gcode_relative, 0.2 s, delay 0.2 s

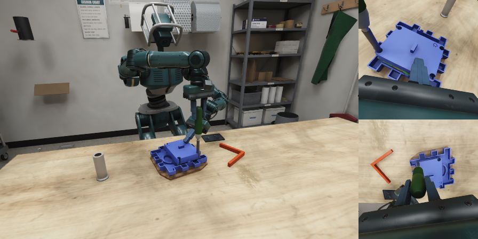R 607 -78 230, 0 0 -100, 2 -100 0, 30. L 512 -82 78, 22 -77 -60, -96 -27 -1, 0. Base. Camera 1174 -435 466, -84 41 -35, 44 90 -2

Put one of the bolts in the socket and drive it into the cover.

T1 G91 G1 X0.0 Y0.0 Z0.0 A0.0 B0.0 C0.0 S0.0
T2 G91 G1 X0.0 Y0.0 Z-0.5 A0.0 B0.0 C0.0 S0.1
